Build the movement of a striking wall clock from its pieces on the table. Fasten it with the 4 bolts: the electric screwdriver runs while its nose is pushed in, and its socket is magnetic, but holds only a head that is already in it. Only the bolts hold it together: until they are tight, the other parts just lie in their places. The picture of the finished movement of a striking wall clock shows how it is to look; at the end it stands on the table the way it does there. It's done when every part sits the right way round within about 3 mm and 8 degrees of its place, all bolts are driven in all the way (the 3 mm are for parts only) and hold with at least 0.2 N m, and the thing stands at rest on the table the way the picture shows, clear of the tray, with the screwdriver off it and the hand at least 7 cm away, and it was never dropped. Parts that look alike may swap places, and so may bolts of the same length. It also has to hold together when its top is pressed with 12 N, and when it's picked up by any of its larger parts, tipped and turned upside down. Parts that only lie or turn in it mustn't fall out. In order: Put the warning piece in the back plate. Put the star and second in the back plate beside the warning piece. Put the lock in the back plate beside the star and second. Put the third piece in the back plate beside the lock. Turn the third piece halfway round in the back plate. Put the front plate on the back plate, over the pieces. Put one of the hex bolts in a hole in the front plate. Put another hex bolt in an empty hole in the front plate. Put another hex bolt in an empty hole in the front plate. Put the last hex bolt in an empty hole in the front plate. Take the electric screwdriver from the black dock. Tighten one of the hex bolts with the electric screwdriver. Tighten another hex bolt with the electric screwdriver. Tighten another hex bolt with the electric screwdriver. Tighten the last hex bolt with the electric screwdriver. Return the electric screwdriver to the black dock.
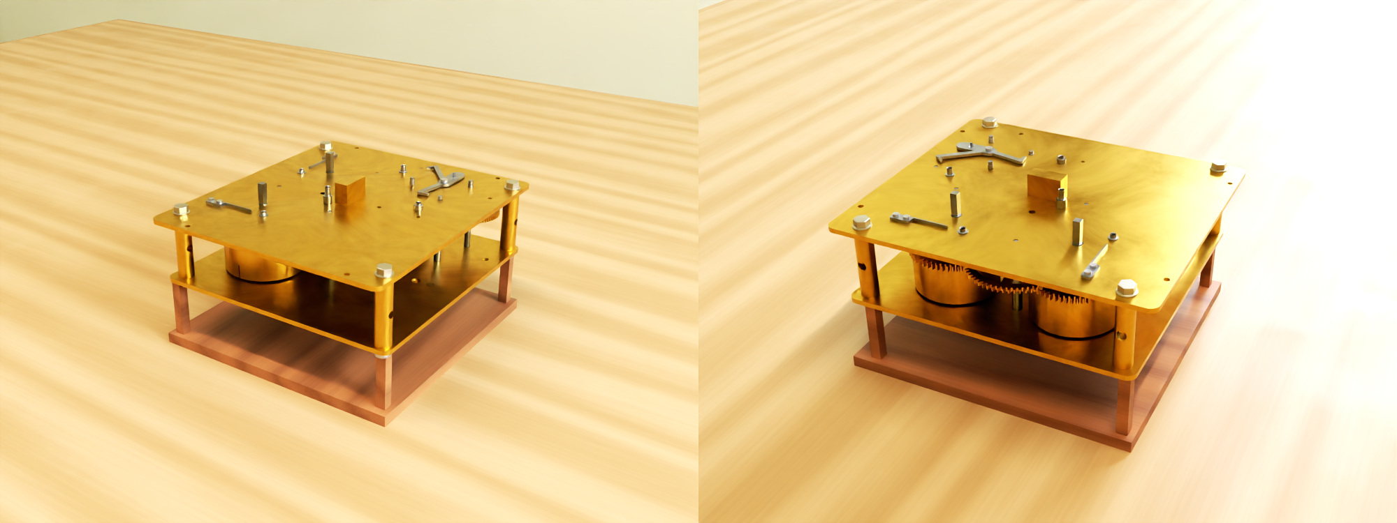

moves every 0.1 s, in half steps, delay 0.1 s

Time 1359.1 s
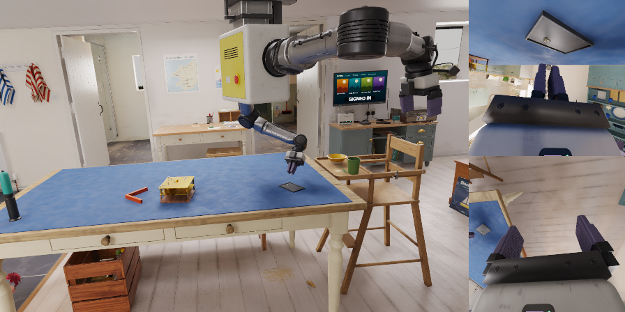C515 R637538480516599502517499402094e567485426 L566628627461575446581500441008e518563686

L505436503525500480500
L503448502520500484500
L501464503515500490500
L499482502507500495500
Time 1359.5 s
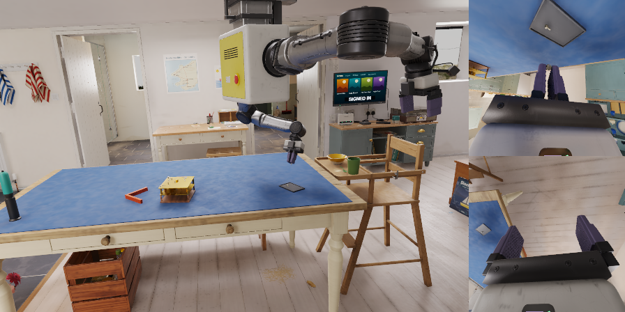C515 R637538480516599502517499402094e567485426 L566615628472588461581500441008e515557693

hold
L500500500
hold
hold
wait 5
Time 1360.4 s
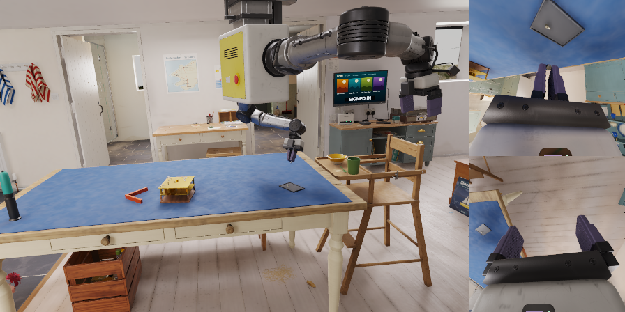C515 R637538480517599502517499402094e567485426 L566614628472588462581500441008e515557694

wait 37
B500500503
B502500510
B503499519
B504498527
B506498534
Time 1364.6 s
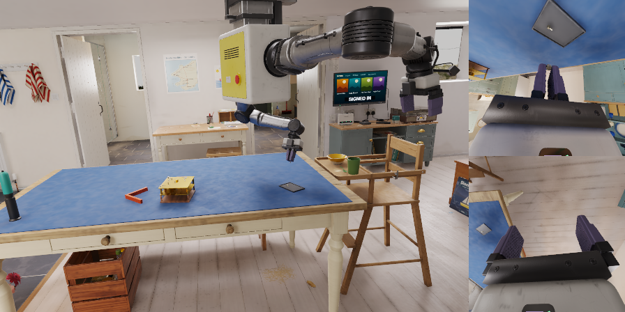C515 R640538484516599502520499402094e571485428 L565614629474588461582500443008e512557694

B507498541
B508497548
B509496555
B511496561
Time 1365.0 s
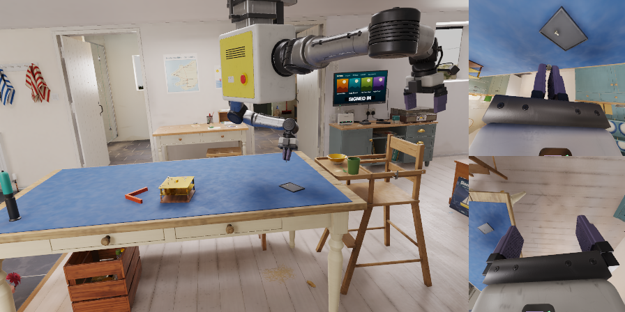C515 R652538499516599504532499405094e591485435 L561614635478588458589500454008e500557692

B512495566
B512493570
B512492575
B512491578
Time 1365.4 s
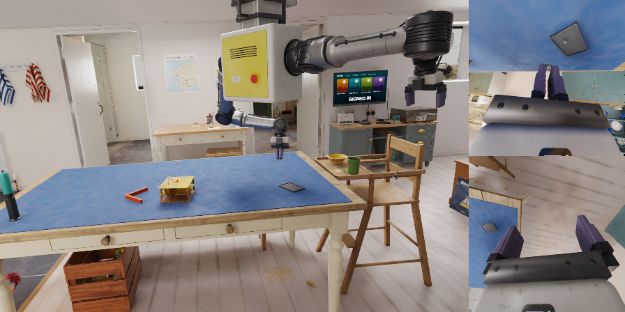C515 R671538531515599508552499415094e630485458 L551614643488588455597500475008e477557684

B513490581
B513489583
B512488583
B511487584
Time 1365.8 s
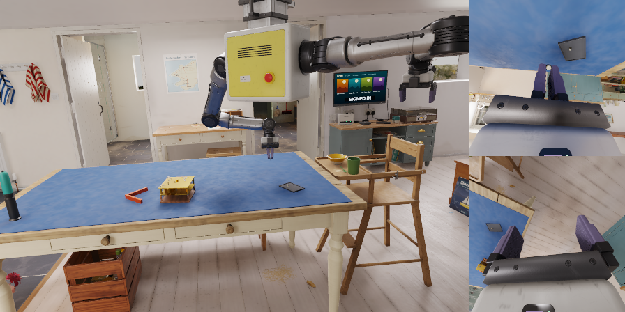C515 R682538564513599511569499428094e654485480 L542614647498588453600500496008e462557673

B510486583
B509486582
B508486579
B507486577
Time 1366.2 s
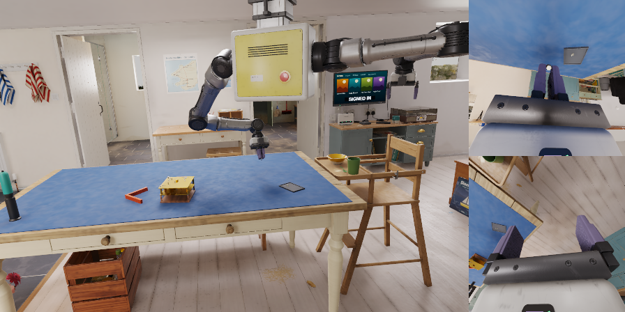C515 R686538601509599513585499447094e680485513 L530614647510588454598500521008e446557653

B506487573
B505488569
B503489564
B502489559
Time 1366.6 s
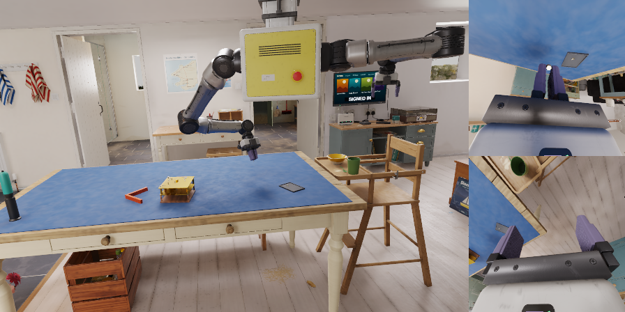C515 R681538637506599515595499470094e698485553 L518614643521588458590500544008e435557626

B502490553
B502492545
B501494538
B500495531
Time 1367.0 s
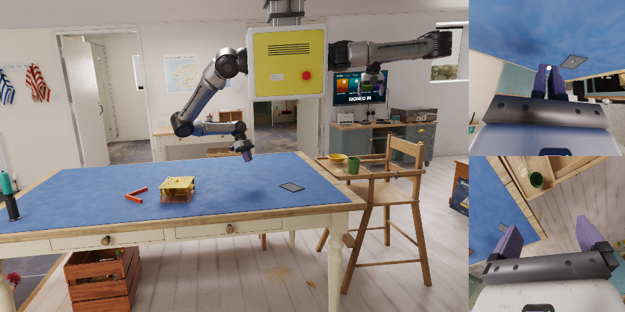C515 R675538655504599516599499483094e702485571 L512614639526588461583500556008e433557613

B500496524
B500497515
B500499507
hold
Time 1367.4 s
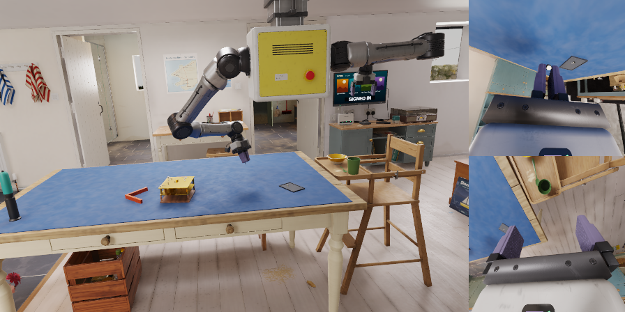C515 R670538664503599516600499490094e704485582 L509614636529588463578500562008e432557604

hold
hold
hold
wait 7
L489500499501498503500
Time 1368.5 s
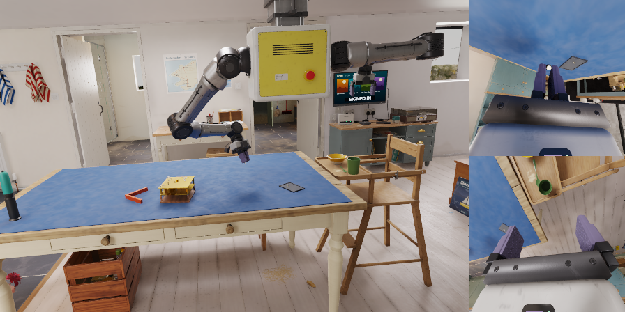C515 R670538665503599516600499491094e703485583 L509614636529588463578500562008e432557604

L475498495504496505500
L451498493510492510500
L426498489514486517500
L409498486516484520500
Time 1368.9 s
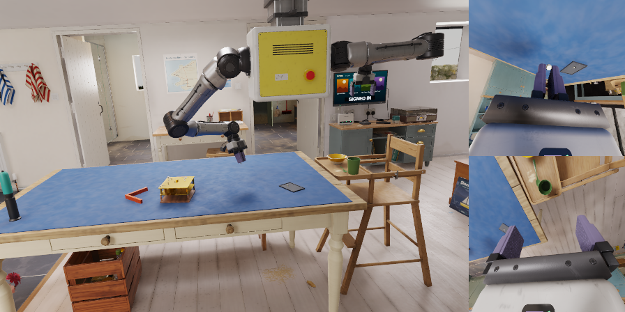C515 R670538665503599516600499491094e703485583 L502614635526592469575501566008e428554601

L400496486518482521500
L396494486518482521500
L392492484517482523500
L392492484519482524500
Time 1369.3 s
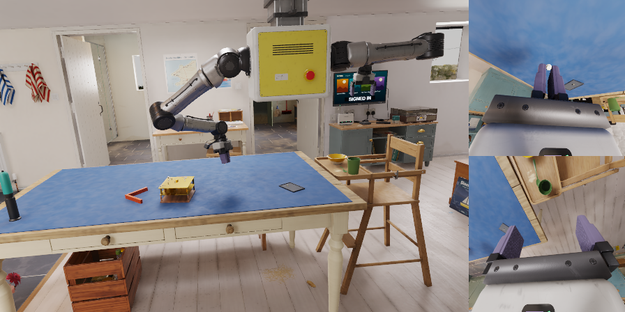C515 R670538665502599516600499491094e703485583 L480613631514598484565503576008e416542590

L392492484519482524500
L391496483518480521500
L393498482520480522500
L406506484516484520500
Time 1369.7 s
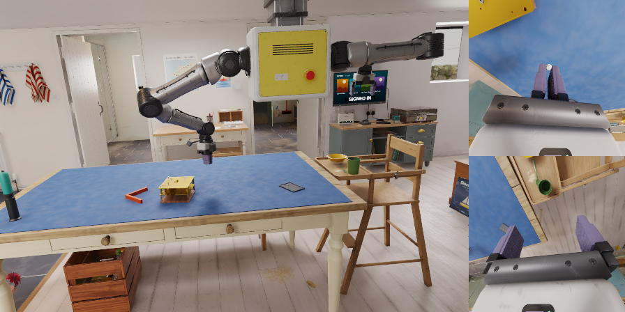C515 R670538665502599516600499491094e704485583 L456612627498600498553502585008e406526581

L423514487514488517500
L449526493509492512500
L475538495
L497542498
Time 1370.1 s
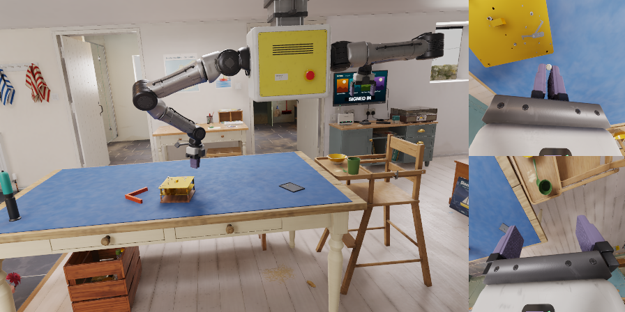C515 R670538665502599516600499491094e703485583 L442617625487599507546500589008e404520576

L503536499
L503524499
hold
hold
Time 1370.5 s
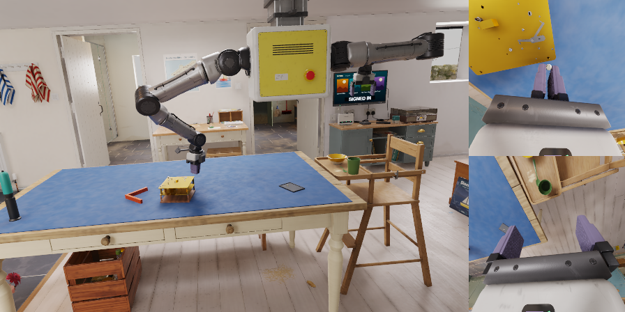C515 R670538665503599516600499491094e703485583 L442622625487599507546500589008e405524576

hold
hold
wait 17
L500506500e501500507
L500514500
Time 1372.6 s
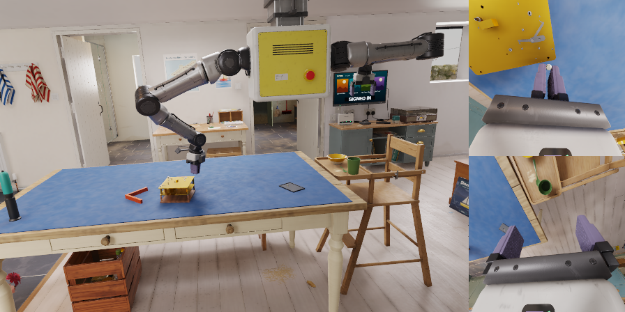C515 R670538665503599516600499491094e703485583 L442622625487599507546500589008e405524576

L499516502501498498500
L500514500
L500510500500500500500
L500508500
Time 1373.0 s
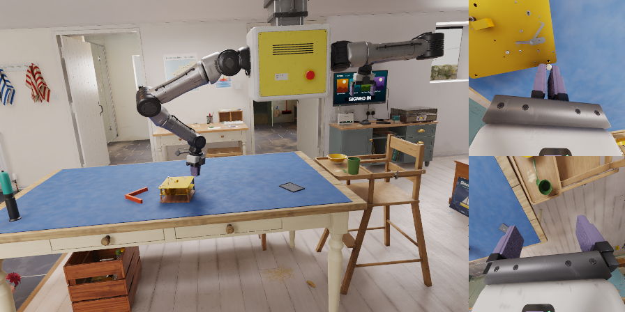C515 R670538665503599516600499491094e703485583 L442625625487599507545500589008e406525577

hold
L500502500
L500504500
hold
L500504500
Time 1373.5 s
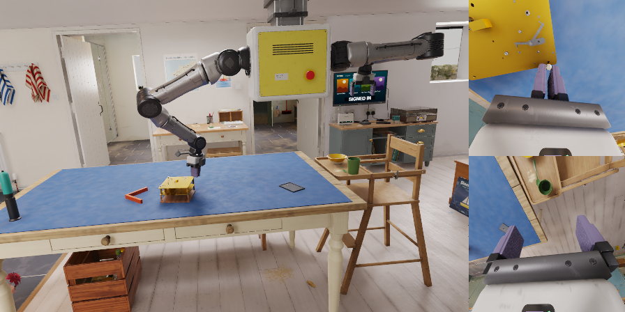C515 R670538665503599516600499491094e703485583 L442626625487599507545500589008e406526577

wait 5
L499502502
L497502501
L495502502
L496502503
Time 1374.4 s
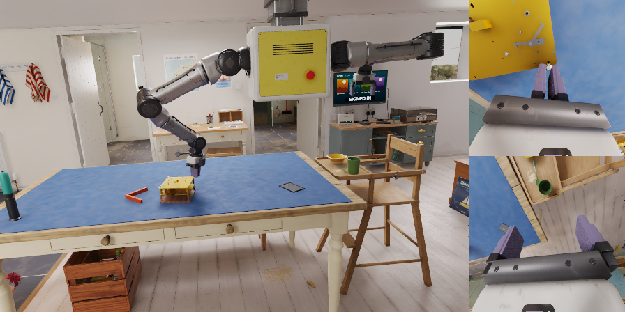C515 R670538665503599516600499491094e703485583 L442627625487599507545500589008e406526577

L498502503
hold
L499502502
L497502501
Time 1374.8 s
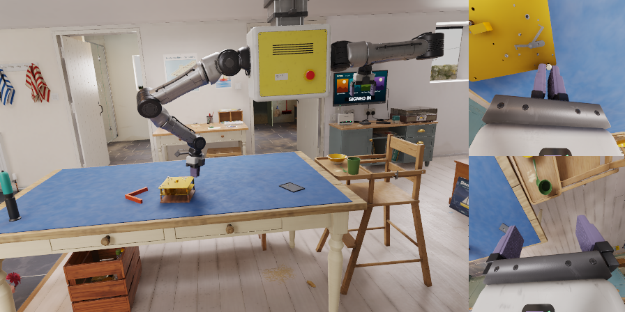C515 R670538665503599516600499491094e703485583 L441627625487599507545500589008e406526577

L496502503501500503500
L499502502505500507500
L502502501508500514500
L502502501509500516500
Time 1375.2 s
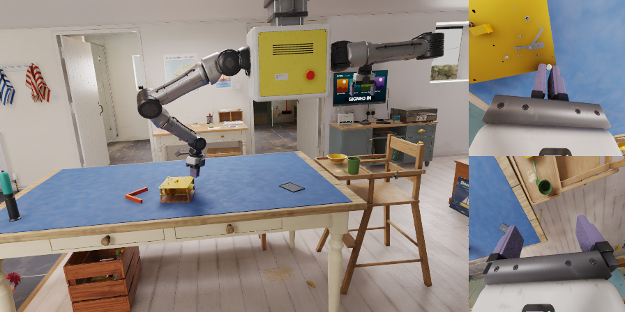C515 R670538665503599516600499491094e703485583 L441627626483598509545500589008e407527577

L502504501510500519500
L502504501510500519500
L502506501509500516500
L502504501508500511500
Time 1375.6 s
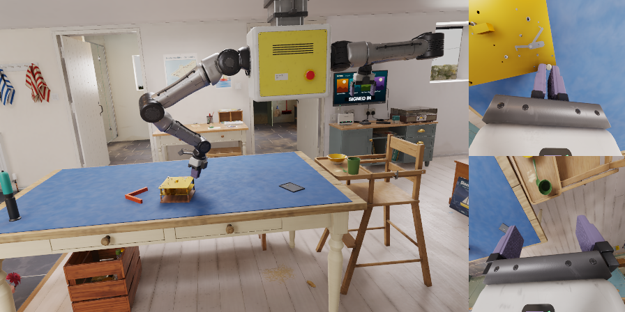C515 R670538665503599516600499491094e703485583 L441628626470594515545500589008e409531576

L503502499
L503502499
hold
hold
hold
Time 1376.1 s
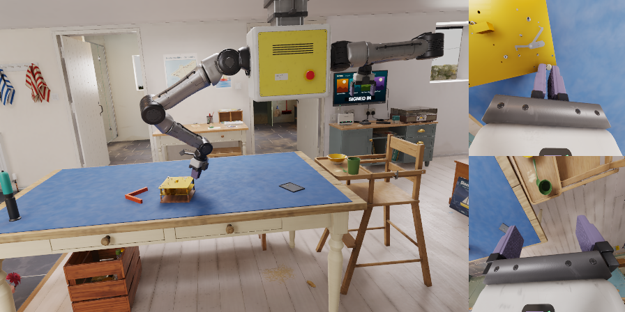C515 R670538665502599516600499491094e703485583 L441628625466592517545500589008e410533575

hold
L502500501
hold
L501500503500500500514
L501500503500500500504
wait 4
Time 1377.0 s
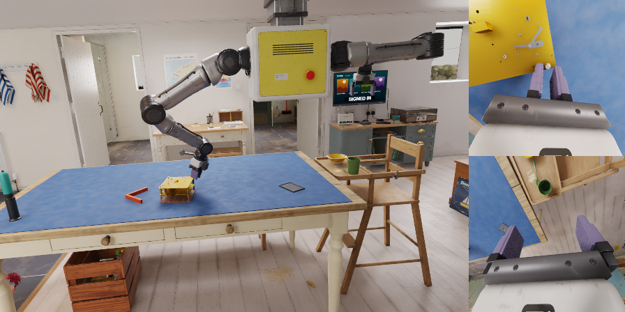C515 R670538665503599516600499491094e703485583 L441628626466593518545500589012e410534575

hold
hold
hold
hold
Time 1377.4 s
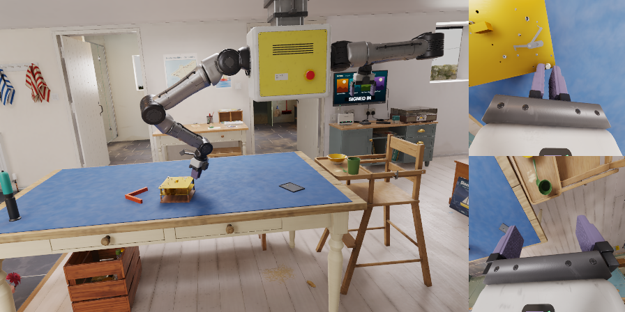C515 R670538665503599516600499491094e703485583 L441628626466593518545500589012e410534575

L501496498
L505486496
L506472497
L505462498
L503452499
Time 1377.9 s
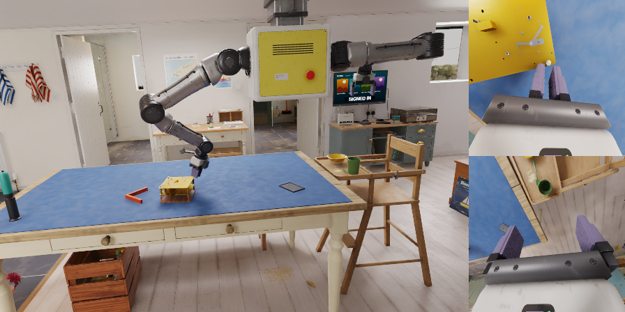C515 R670538665503599516600499491094e703485583 L442624625466593518545499589012e408530575

L499444497
L497444498
L497456501
L498472503
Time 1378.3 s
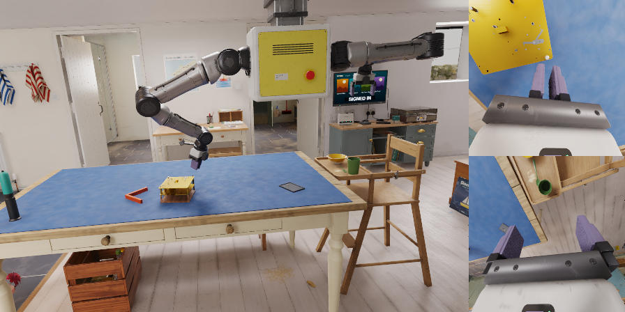C515 R670538665502599516600499491094e703485583 L442614625466592518545500589012e405524575

L501488503
hold
hold
hold
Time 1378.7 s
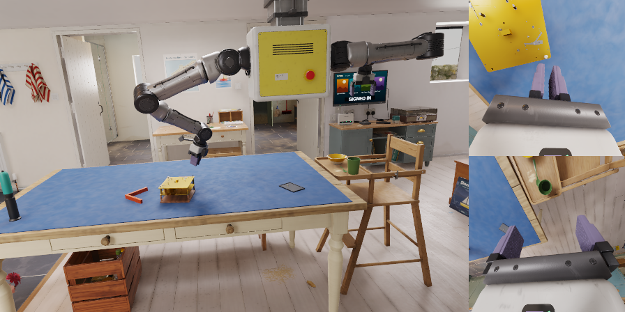C515 R670538665503599516600499491094e703485583 L442610625466592518545500589012e404521575

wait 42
L503500499498500499500
L515502502495502497500
L533506502492506493500
L558512502488510489500
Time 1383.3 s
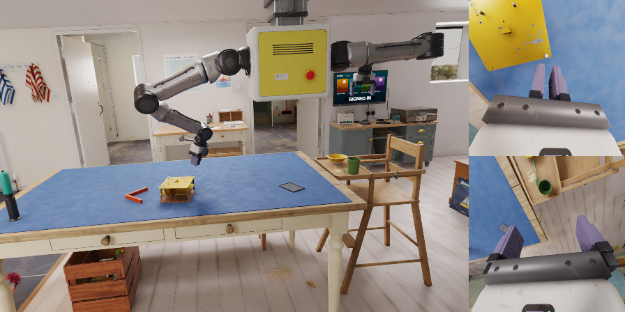C515 R670538665502599516600499491094e703485583 L443610625467593516546501589012e405522575

L579516502481512485500e521550523
L591516505477514480500
L595516507477514480500
L596518505475514479500
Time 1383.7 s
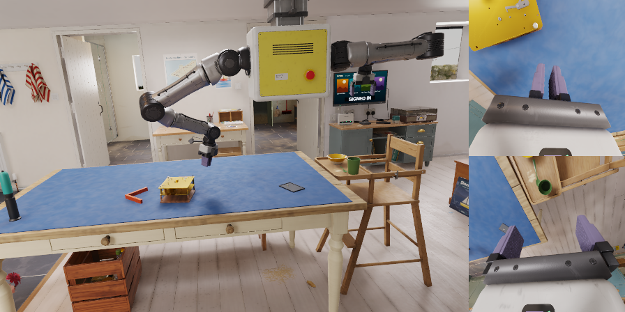C515 R670538665503599516600499491094e703485583 L461614626481598504555507583012e411536581

L599520507475516479500
L598518509475516479500
L597518506475516479500
L596518508477516480500
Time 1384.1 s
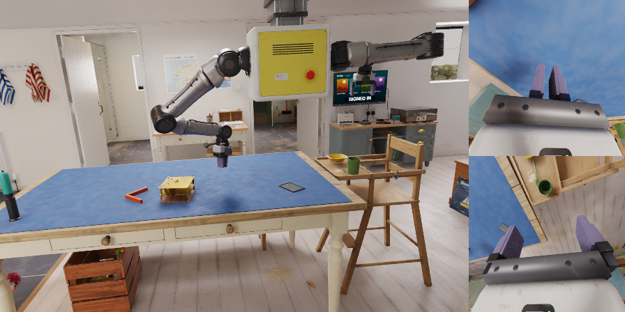C515 R670538665503599516600499491094e703485583 L480618628494599490564512576012e419547587

L595518507477514480500e559552546
L595516507475514479500
L594516508475516479500
L594516508475516479500
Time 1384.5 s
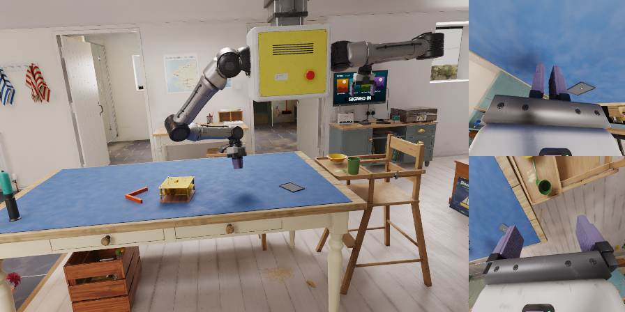C515 R670538665503599516600499491094e703485583 L501621629507596472574514565012e432559597

L594514508475514479500
L592514507475514479500
L595514507477516480500
L596514505477516480500
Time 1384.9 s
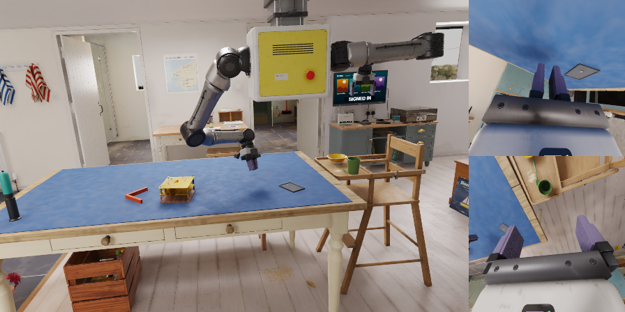C515 R670538665503599516600499491094e703485583 L521625631516587453584513553012e448568606

L597514506475514479500
L595512507476514478500
L593510506478516478500
L585512504477514480500
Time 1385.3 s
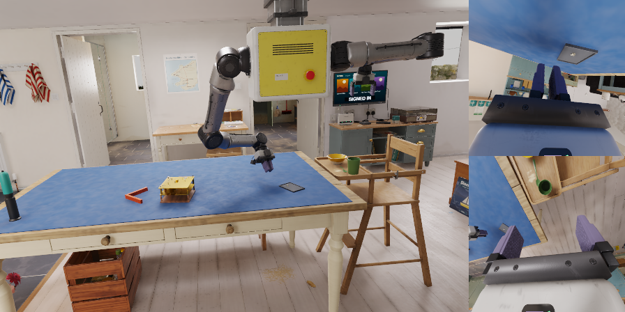C515 R670538665503599516600499491094e703485583 L542628633523573436591508541012e469573614

L575514505478514481500
L557518504484510487500
L541522504492506493500
L521526503
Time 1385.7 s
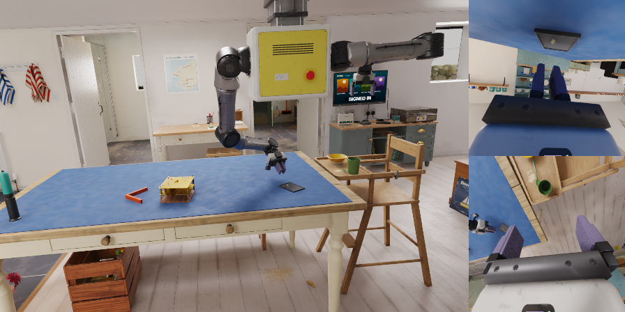C515 R670538665503599516600499491094e703485583 L558631634525559423595501531012e488574620

L506526501
L497518501
hold
hold
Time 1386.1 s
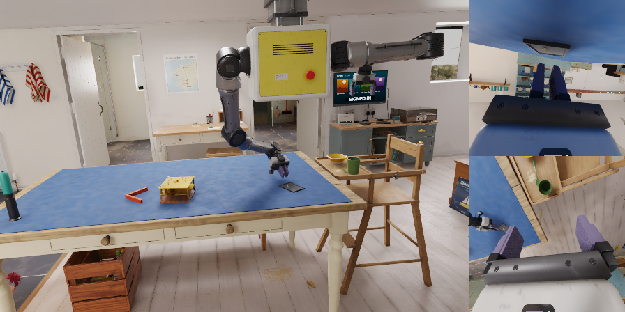C515 R670538665503599516600499491094e703485583 L561636634524558422595501530012e494573621

hold
hold
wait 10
L500502496
L502506488
